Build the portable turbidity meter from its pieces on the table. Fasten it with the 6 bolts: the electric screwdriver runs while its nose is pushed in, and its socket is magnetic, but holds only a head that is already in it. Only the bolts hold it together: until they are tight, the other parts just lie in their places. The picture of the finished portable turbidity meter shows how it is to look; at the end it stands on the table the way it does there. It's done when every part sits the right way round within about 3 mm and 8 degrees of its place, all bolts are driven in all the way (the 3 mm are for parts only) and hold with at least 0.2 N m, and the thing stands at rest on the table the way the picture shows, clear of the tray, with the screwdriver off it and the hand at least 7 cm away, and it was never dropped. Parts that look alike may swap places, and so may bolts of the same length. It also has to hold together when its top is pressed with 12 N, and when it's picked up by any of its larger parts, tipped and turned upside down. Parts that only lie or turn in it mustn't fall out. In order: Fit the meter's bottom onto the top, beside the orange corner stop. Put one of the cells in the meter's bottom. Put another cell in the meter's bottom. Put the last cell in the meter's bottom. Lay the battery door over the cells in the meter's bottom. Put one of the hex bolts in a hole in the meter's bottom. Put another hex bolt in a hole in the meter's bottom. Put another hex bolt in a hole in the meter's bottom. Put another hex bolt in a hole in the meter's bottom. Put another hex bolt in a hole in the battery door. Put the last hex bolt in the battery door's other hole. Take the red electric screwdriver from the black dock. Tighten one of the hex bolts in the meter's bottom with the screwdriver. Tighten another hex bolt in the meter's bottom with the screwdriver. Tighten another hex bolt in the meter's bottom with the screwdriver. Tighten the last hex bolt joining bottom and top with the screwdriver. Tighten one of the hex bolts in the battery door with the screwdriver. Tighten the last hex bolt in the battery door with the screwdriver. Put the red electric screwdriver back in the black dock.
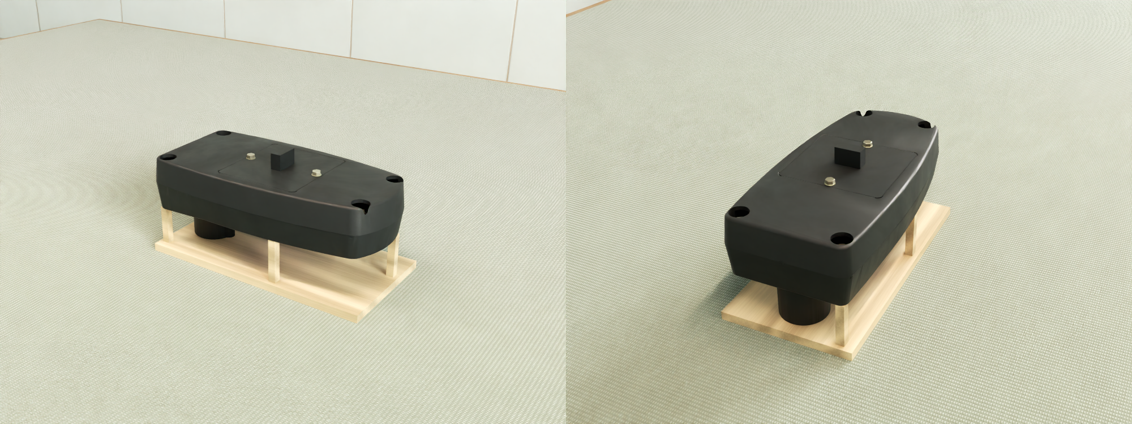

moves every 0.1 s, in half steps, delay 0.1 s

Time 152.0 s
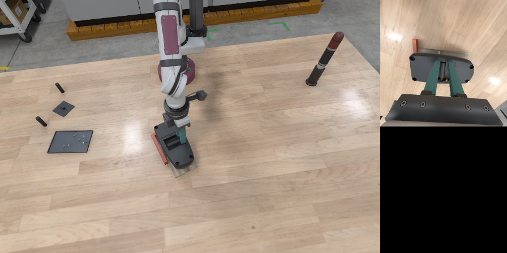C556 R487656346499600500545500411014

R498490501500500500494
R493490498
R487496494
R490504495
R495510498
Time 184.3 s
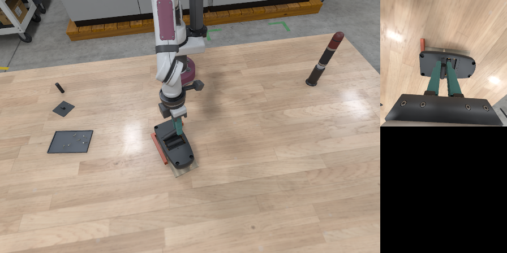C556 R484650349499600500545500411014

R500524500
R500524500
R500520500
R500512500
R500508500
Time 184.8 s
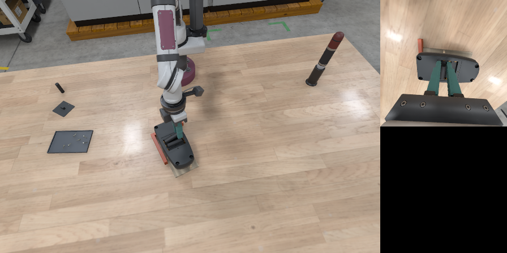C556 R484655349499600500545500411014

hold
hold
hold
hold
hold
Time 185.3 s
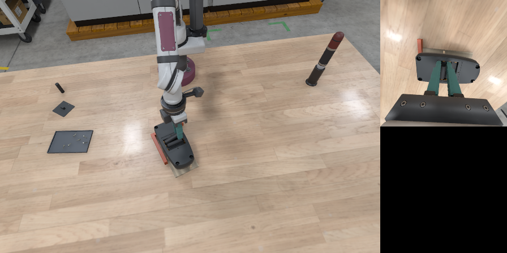C556 R484656349499600500545500411014

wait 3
R500500500500500500514
R500500500500500500507
hold
hold
R500500500500500500492
R500496500
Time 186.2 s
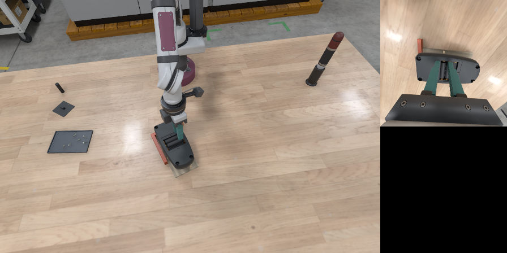C556 R484656349499600500545500411013

R500490500500500500493
R498490494
R492492486
R494500485
R498508494
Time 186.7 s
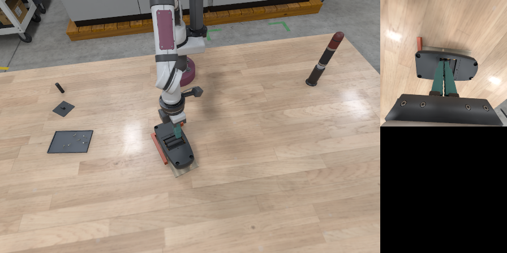C556 R483654347499600500545500411003

R502512499
R501512502
R500510500
R500508500
R500506500
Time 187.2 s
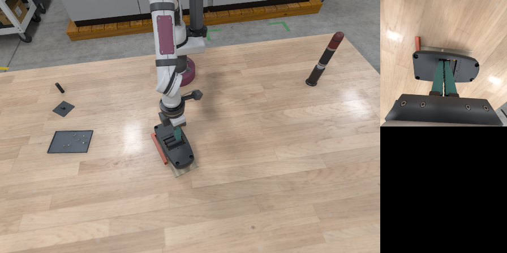C556 R484657347499600500545500411003

hold
hold
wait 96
R500500500
R498490501502500499500
R490476506504496499500
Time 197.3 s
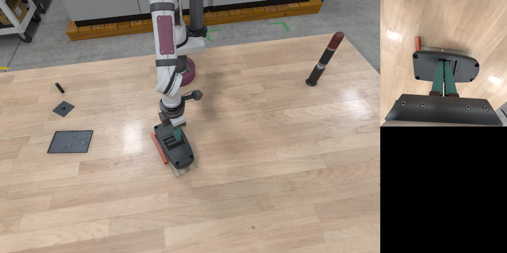C556 R483656347499600500545501411003

R472462515510488498500
R451460530518480497500
R427470544529470497500
R410482555535464495528
R401492560537460496500
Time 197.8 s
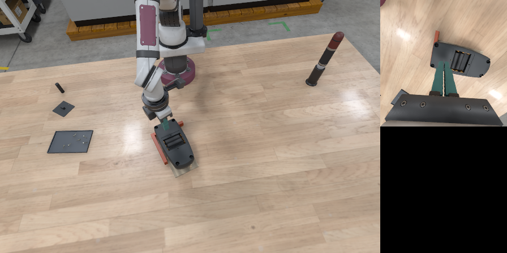C556 R469648355500598518562514423003

R397498561537460496500
R395502560540460497500
R392504559540460497500
R392506559538460498500
R393508561538458498500
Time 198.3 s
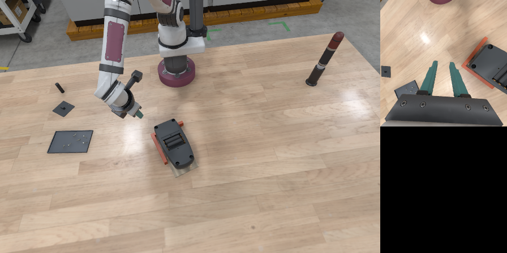C556 R442648371493588548585530457031

R392510559538458498500
R389510556538458498500
R387512552538458498500
R387512551538458498500
R387510552538458498500
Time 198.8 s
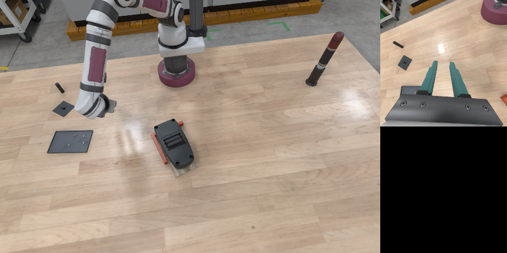C556 R413651385475569568594534500031

R390510554537458496500
R394512552537458496500
R394514554538458498500
R393514555538456498500
R390512554537456496500
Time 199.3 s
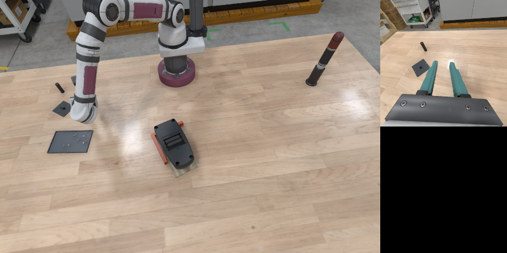C556 R385654399452547574587523543031

R392512553537456496500
R397514551535460497500
R407518549531464497500
R422518543523470498500
R446514532514480499500
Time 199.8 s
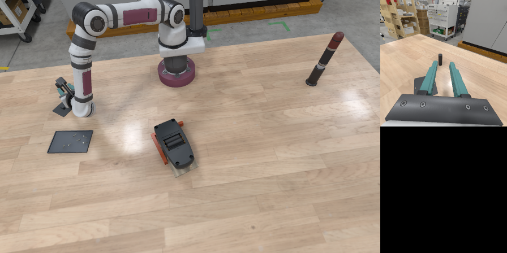C556 R360658411431529566570503572031

R469508519
R486504508503496501500
hold
hold
R500500500500498500500
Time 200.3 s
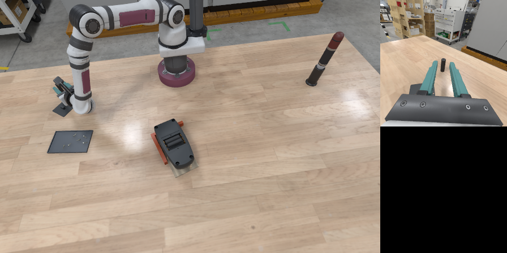C556 R356659414428527564567501574031

hold
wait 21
R498500501
R491504510
R482508520
R473512525
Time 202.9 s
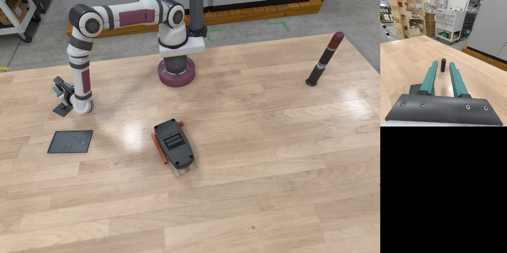C556 R355660415428527564566501575031

R470512527
R476510522
R486506514
R494502507
hold
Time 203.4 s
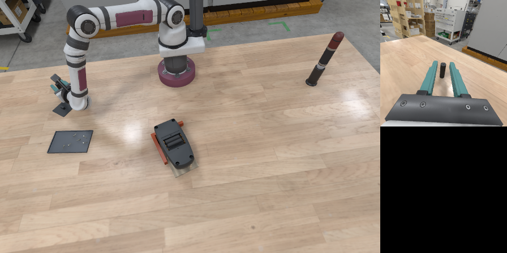C556 R349662420428527564566501575031

hold
R500500500500500500470
hold
hold
hold
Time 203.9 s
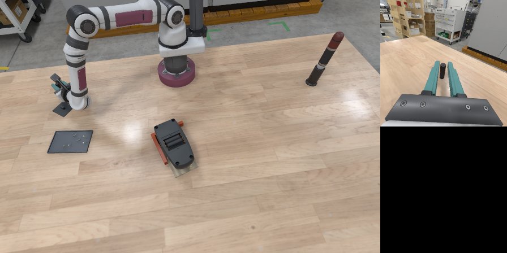C556 R349662421428527564566501575014

hold
hold
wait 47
R500498500
R502488499
R506476498498502501500
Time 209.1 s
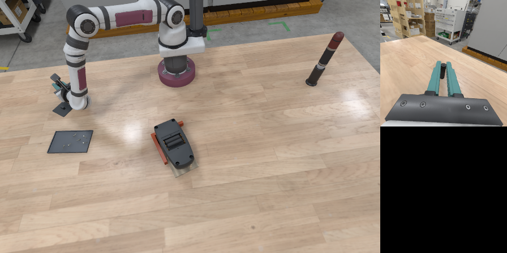C556 R349661421428527564566501575013

R520462490494508500500
R540452480487516501500
R564452466480524504500
R582458457474530504500
R593464453471534503500
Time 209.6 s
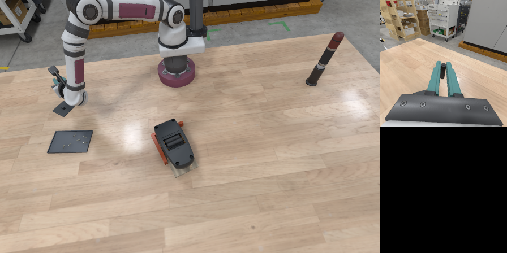C556 R361650414437535569576512564013

R597470451469536503500
R603476449469538503500
R604480449469538503500
R604482447469536503500
R602484443468536502500
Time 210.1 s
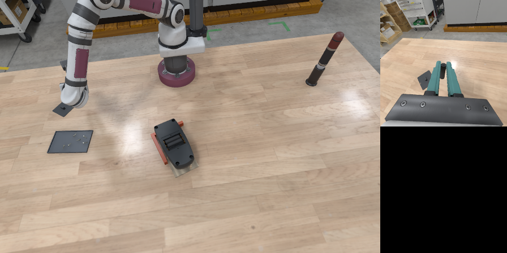C556 R387644402457553573590529533014

R604486442468536502500
R603488440468536502500
R603490439469536503500
R604490436468538502500
R606490437468536502500
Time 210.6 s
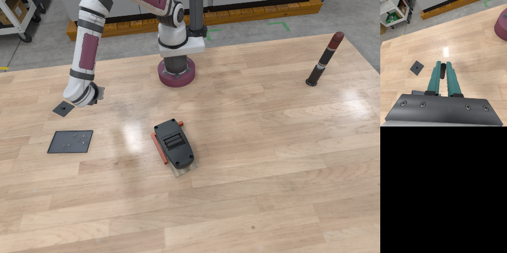C556 R414640386476571566593536495013

R607490439467536502500
R605492440467536502500
R604494442468536502500
R604496442468536502500
R602498441467536502500
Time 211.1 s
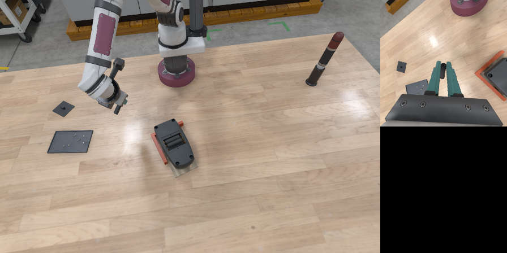C556 R441639371491587548585533458014

R600502437467536502500
R601504435468536502500
R601506433468534502500
R600508431467534502500
R599516436467536502500
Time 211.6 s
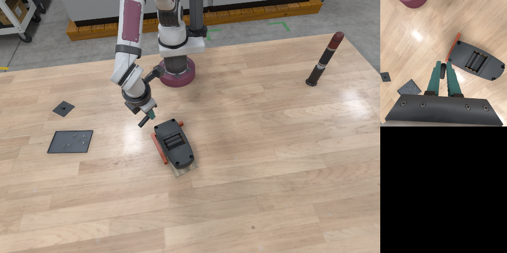C556 R467640355498597524566520428014

R598522438466534500500
R586530445468530502500
R570536453475524501500
R546532469482516498500
R523526482489510498500
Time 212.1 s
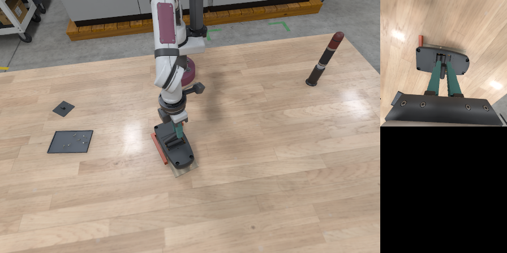C556 R487647343499600502547502412014

hold
hold
R500500500
hold
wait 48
R500506500
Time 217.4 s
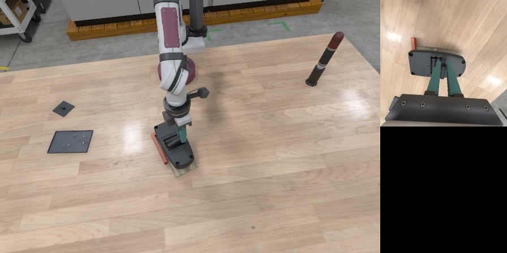C556 R488649342500600500545500411014

R500512500
R500520500
R500526500
R500526500
R500518500
